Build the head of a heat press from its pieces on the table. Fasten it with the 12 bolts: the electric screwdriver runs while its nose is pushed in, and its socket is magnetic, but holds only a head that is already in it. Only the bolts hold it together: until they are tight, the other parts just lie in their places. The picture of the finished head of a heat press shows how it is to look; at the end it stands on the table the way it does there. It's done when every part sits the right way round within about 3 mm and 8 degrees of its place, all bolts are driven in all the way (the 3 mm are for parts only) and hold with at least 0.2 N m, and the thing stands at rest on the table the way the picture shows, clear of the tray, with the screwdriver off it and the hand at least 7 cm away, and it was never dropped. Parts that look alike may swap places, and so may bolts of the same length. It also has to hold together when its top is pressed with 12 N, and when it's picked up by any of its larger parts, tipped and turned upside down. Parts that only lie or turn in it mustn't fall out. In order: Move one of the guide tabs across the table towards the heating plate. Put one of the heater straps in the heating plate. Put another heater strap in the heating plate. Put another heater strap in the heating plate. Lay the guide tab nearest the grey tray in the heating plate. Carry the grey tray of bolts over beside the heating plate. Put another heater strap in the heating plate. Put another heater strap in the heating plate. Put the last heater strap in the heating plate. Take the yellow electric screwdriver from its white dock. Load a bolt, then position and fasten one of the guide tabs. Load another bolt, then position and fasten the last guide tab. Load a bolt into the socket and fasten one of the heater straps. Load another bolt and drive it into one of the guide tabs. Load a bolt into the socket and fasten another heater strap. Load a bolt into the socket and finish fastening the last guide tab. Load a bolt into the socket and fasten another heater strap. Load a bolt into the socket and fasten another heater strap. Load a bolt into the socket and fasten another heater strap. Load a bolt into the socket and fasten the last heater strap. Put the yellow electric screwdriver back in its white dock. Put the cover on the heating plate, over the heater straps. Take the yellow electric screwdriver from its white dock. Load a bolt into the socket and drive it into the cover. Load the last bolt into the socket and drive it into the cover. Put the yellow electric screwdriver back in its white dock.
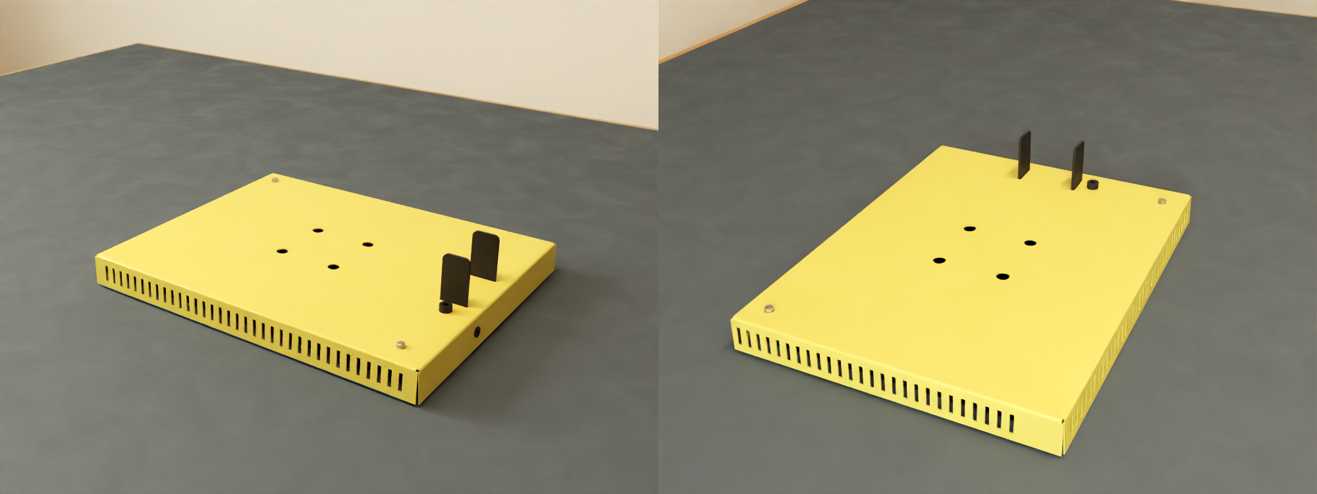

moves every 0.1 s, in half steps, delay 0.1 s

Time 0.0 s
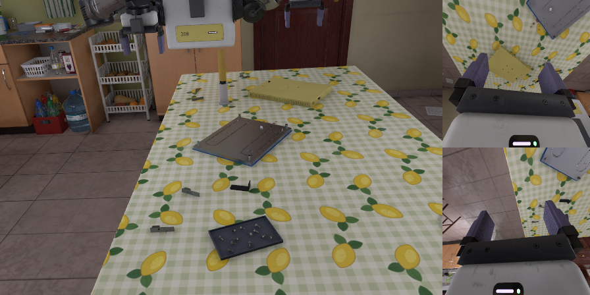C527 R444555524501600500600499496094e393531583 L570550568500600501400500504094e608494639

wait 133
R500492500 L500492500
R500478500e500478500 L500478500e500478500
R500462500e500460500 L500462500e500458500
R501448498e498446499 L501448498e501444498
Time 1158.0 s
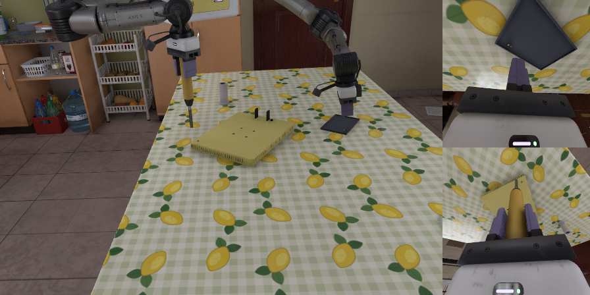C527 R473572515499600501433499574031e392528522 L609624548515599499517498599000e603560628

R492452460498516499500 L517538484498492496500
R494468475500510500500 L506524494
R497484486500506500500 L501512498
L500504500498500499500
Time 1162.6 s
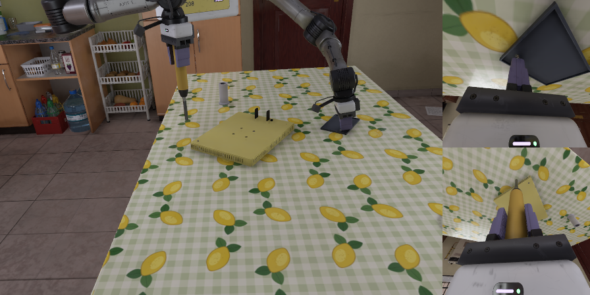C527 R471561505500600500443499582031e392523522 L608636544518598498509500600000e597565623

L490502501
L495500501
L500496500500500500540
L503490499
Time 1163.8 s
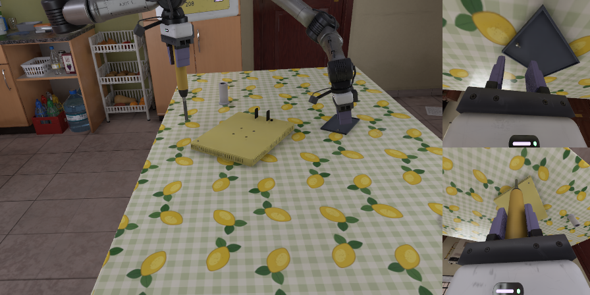C527 R471561505500600501443499582031e392523522 L606628545518598498509500600040e600562625

hold
hold
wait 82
L500500500500500500484
L500500500500492500500e505498499
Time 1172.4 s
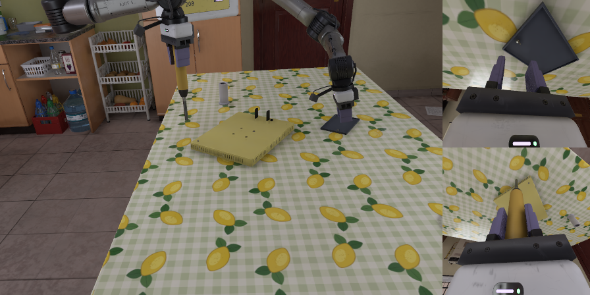C527 R471561505500600501443499582031e392523522 L606626544518598498509500600040e600562625

L499500502500482500500
L499502506501466503500
L498504508501448503500
L497508510500436500500
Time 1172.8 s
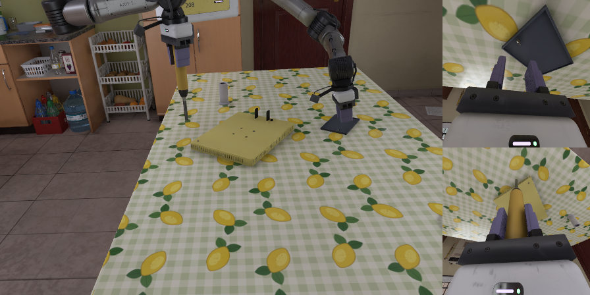C527 R471561505500600501443499582031e392524522 L606626545518598501496500600034e601562625

L495508511501432498500
L497516510501444498500
R500498500 L499524506500460500500
L501522503500478500500
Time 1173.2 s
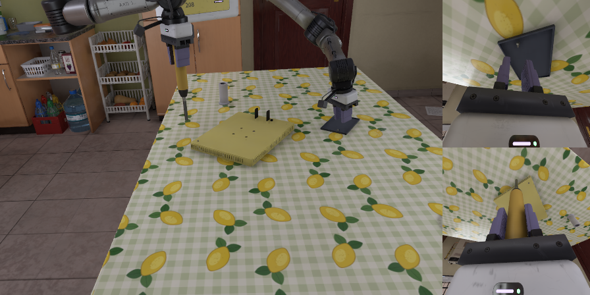C527 R471561505500600501443499582031e392524522 L605629547516598509453500588024e598565623

L500514500
L499506497
L500504500
hold
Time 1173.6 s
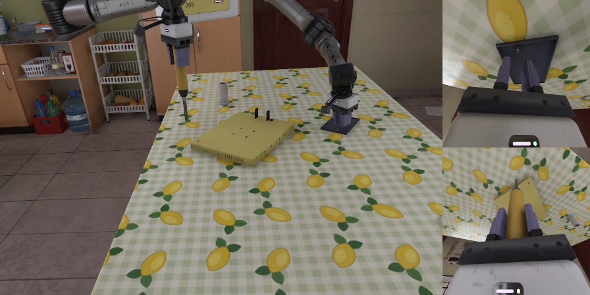C527 R471561505500600501443499582031e392524522 L605632548515598510445500583024e596567623

hold
hold
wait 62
L501500498500500500484
L500502500500498500500
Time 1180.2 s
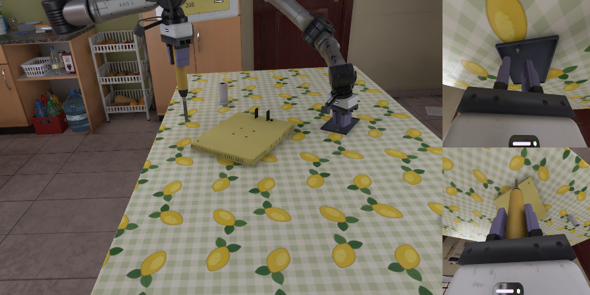C527 R471561505500600501443499582031e392524522 L605632548515598510445500583024e596567623

L498504499
L498508499500496500500
L498508499
L499508497500498500500
